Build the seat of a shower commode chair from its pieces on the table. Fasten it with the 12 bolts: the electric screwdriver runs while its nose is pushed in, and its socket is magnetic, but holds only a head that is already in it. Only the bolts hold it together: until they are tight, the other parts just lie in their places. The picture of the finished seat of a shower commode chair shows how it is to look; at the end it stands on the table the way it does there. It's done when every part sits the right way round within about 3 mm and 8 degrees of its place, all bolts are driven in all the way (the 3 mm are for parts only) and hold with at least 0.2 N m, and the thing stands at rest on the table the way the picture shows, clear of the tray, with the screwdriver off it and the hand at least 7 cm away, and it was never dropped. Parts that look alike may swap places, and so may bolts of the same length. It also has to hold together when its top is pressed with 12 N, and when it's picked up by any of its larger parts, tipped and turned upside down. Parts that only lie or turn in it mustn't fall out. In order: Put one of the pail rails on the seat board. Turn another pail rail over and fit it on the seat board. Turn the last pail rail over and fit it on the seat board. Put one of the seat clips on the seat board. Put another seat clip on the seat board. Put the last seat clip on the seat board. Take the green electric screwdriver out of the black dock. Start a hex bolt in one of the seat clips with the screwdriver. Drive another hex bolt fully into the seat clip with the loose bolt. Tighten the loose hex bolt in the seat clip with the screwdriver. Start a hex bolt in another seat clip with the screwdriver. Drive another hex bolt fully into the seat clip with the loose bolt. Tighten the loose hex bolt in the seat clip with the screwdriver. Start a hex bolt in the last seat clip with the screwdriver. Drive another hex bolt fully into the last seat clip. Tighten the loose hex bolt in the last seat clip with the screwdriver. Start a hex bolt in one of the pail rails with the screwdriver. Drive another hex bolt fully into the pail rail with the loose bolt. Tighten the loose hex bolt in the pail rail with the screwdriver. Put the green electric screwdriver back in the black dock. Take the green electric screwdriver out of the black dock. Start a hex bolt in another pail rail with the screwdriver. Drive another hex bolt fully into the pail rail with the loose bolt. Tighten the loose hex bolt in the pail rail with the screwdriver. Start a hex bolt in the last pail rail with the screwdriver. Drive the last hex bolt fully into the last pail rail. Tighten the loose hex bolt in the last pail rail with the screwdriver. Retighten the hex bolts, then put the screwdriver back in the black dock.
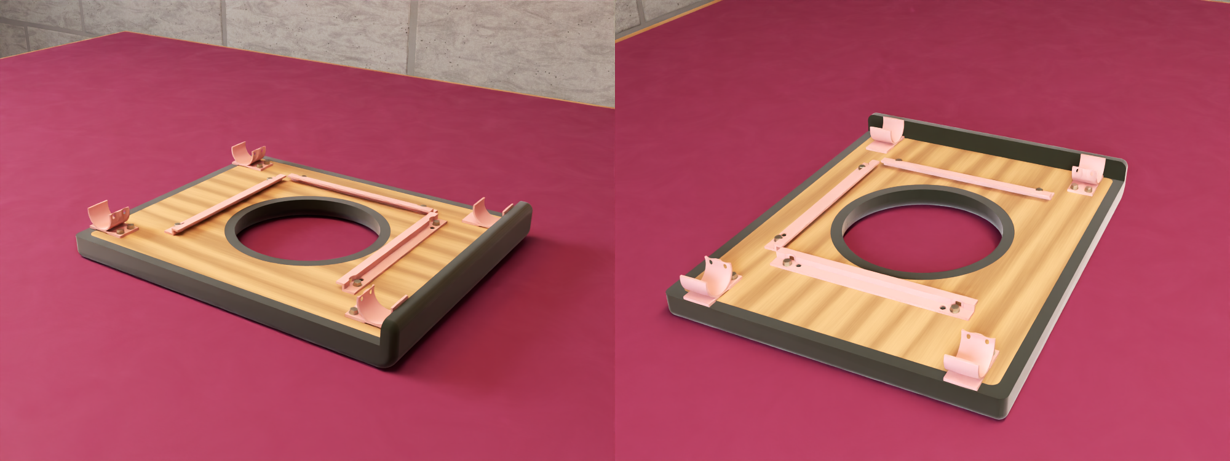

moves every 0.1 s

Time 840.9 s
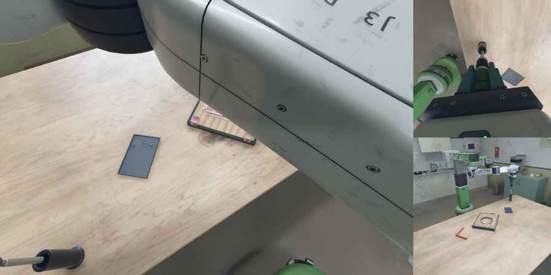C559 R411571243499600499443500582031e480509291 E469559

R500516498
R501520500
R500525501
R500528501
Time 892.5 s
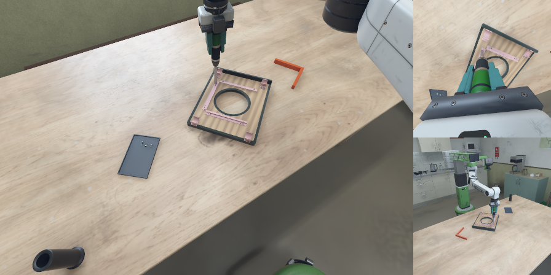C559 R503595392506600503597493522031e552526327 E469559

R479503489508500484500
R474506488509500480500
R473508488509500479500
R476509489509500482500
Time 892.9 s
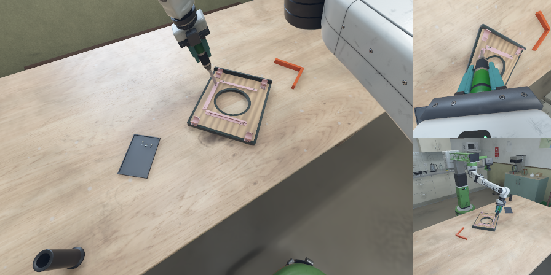C559 R492597387535592517590462519031e534523325 E469559

R483507491507500487500
R491502495504500492500
R496495498
R499487499500500499500
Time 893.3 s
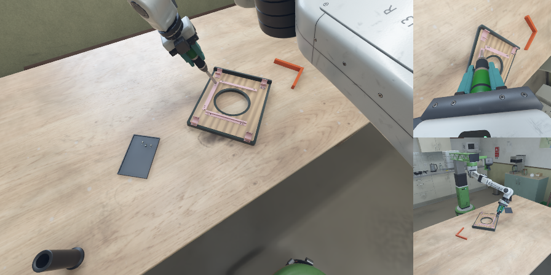C560 R494601386545587521586452517031e529528323 E469559

R500484499
R500487500
R499488498
R497481495500499500500
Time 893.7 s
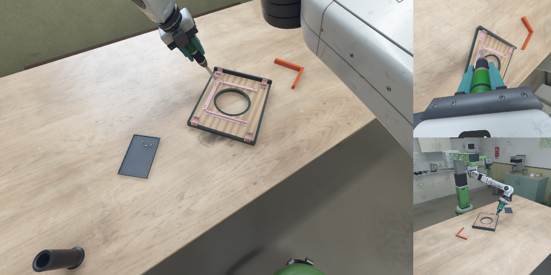C559 R488592384545587521586452517031e525521323 E469559

R493478488499498502500
R487484477496497504500
R481491468495496506500
R477494462494496507500
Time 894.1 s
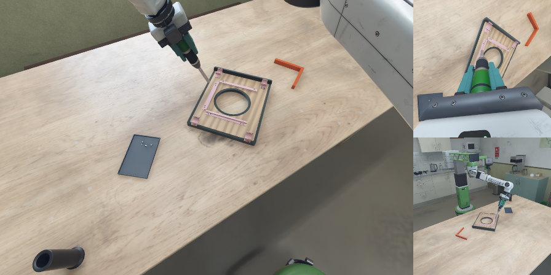C559 R482586374538591519588459524031e529515323 E469559

R474495460494495507500
R473496458494495507500
R472496458494495508500
R472495458494495508500
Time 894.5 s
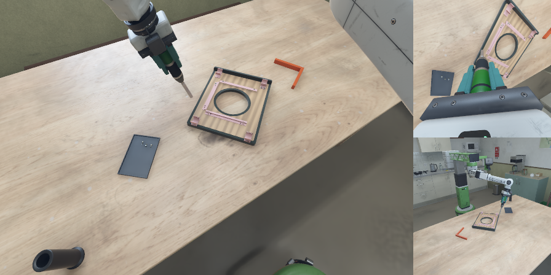C559 R471585357526596513590471533031e532512324 E469559

R473496458494494508500
R474497458495494508500
R474497458495495508500
R474497458495495508500
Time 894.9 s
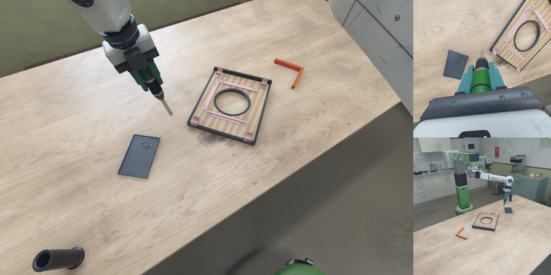C559 R459584339514599508589484542031e532512324 E469559

R475497459495494508500
R475497460495494508500
R478500464496495507500
R483506471497496506500
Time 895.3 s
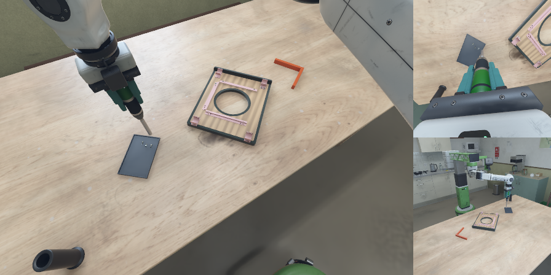C559 R450584323503600503587496550031e530514323 E469559

R489513481498497504500
R494521491498499502500
R498523497499500501500
R500519499
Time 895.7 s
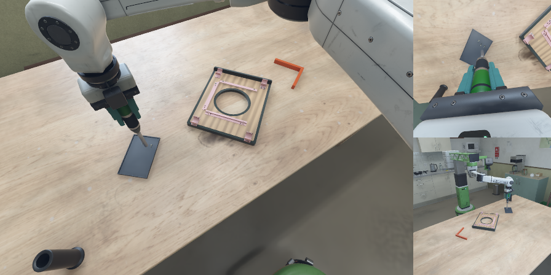C559 R447593319500600501586500551031e528519324 E469559

R500510500
R500504500
hold
hold
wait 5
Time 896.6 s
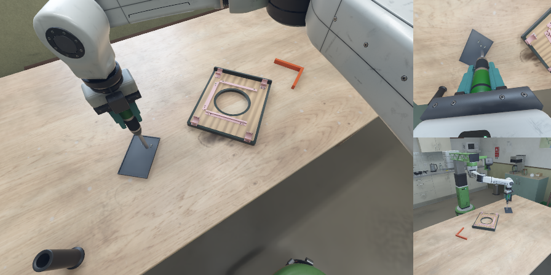C559 R447595319500600501586500551031e528521324 E469559

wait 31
R499499501
R498502503
R496504505
R494506506
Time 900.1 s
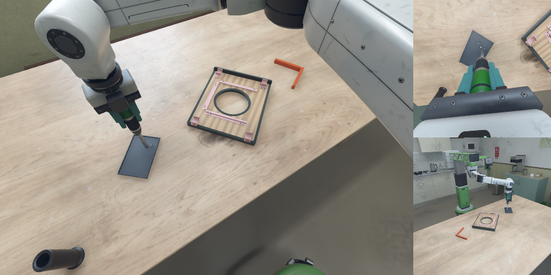C559 R446596321500600501586500551031e527522323 E469559

R494506506
R496505504
R498503502
R499502500501499501500
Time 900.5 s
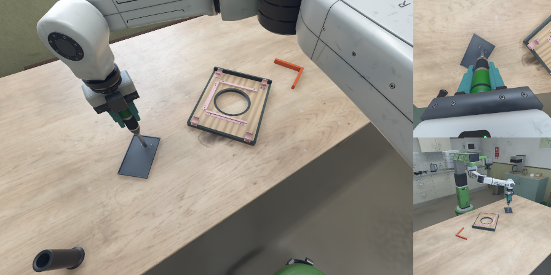C559 R444598323500600500586500551031e525524323 E469559

R499502498501496501500
R499501495500490500500
R497500492499482500500
R495500489499473500500
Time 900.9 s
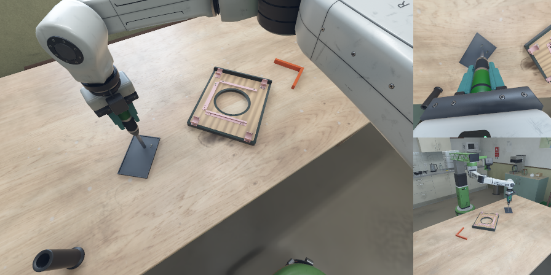C559 R444599321499600501577500563031e525524323 E469559

R494500486500468500500
R494500485500465500500
R493500485500464500500
R493500486499464500500
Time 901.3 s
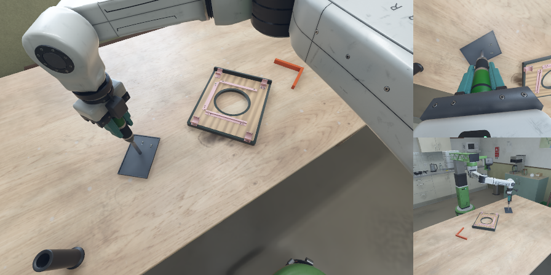C559 R441599315499600501537500593031e522524322 E469559

R492500486499465500500
R493500486499465500500
R493500485500464500500
R493500485500464500500
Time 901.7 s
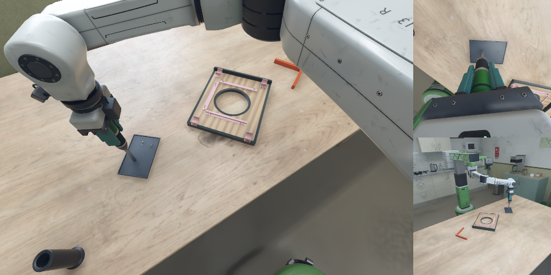C559 R438599309499600500485500599031e519525321 E469559

R493500486500465500500
R494501487499465500500
R494501488499468500500
R495501489499474500500
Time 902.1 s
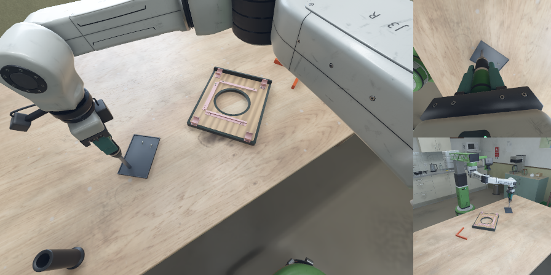C559 R435599304499600499439501579031e515525319 E469559

R496501492500483500500
R496501495500491500500
R495501497
R494501497499499501500
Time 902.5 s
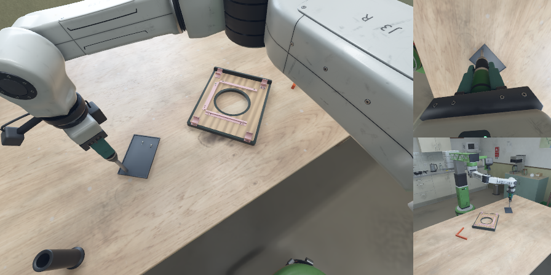C559 R433599301500600499426501568031e513526318 E469559

R493501497
R492501497
R493501497500501500500
R496501499
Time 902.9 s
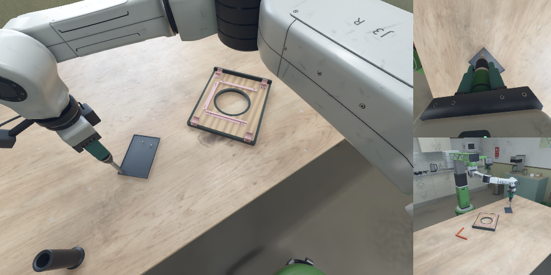C559 R430599300500600499426501567031e510526317 E469559

R498499500
R500495501
R503491502
R507488506
